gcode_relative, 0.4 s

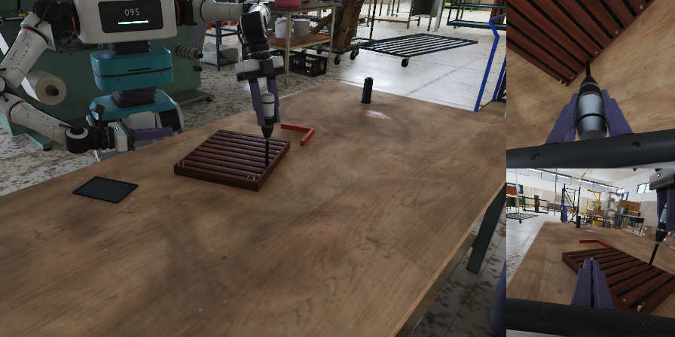R 439 -9 101, 0 99 -11, 100 0 0, 2. L 677 211 177, 34 0 -94, 0 100 0, 37. Base. Camera 1524 -322 559, -77 44 -47, 49 87 0

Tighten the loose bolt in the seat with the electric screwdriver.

T1 G91 G1 X0.0 Y0.0 Z0.0 A0.0 B0.0 C0.0 S0.0
T2 G91 G1 X0.0 Y0.0 Z0.0 A0.0 B0.0 C0.0 S0.5
